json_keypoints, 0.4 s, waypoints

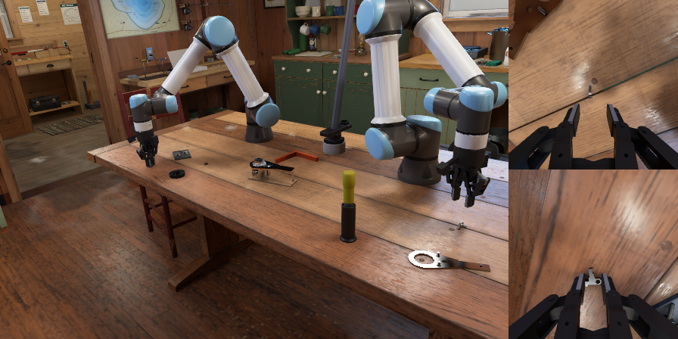R 611 -565 26, 0 0 -100, -92 -40 0, 24. L 330 662 104, 0 0 -100, -43 -90 0, 40. Camera 1416 995 641, -63 -68 -38, -71 70 -8
{"right": {"points": [611.4, -565.3, 146.3, 631.4, -556.1, 26.3, 591.1, -573.6, 26.3]}, "left": {"points": [330.2, 662.6, 224.3, 317.4, 634.9, 104.4, 343.6, 689.3, 104.2]}}

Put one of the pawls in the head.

{"right": {"points": [611.4, -565.3, 152.6, 630.3, -556.6, 32.6, 592.2, -573.1, 32.6]}, "left": {"points": [330.2, 662.7, 224.4, 317.3, 635.0, 104.4, 343.6, 689.4, 104.3]}}
